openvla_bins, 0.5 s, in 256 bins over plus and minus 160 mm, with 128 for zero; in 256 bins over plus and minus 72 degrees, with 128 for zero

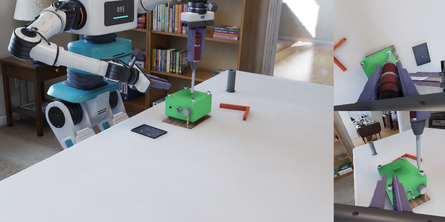R -5 -103 1649, 69 13 71, 52 60 -61, 14. L 105 -199 1583, -4 94 34, -74 20 -64, 34. Camera 615, 3 -94 -34

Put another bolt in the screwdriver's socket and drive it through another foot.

116 141 112 145 135 186 18 132 132 123 128 128 128 0
